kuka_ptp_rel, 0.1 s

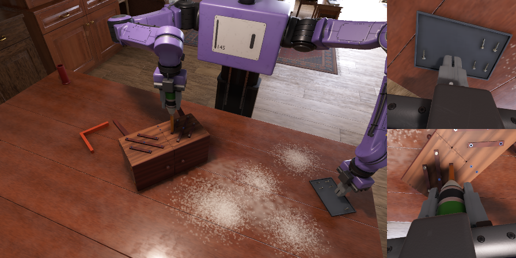R joints 89 36 103 100 -44 -127 94, 492 -115 286, 0 0 -100, 26 -97 0, 37. L joints 132 55 -5 92 -40 -42 -47, 427 510 47, 1 -2 -100, -81 -58 0, 2. Torso joints 770. Base. Camera 1066 182 785, -68 -25 -69, -38 93 3

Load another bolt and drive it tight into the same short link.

R: PTP_REL {A1 -0.14, A2 0.02, A3 -0.01, A4 0.03, A5 -0.19, A6 0.11, A7 -0.08}
R: GRIP(27.0)
L: PTP_REL {A1 1.56, A2 -0.06, A3 -0.71, A4 1.15, A5 1.15, A6 -0.23, A7 1.52}
L: GRIP(0.0)
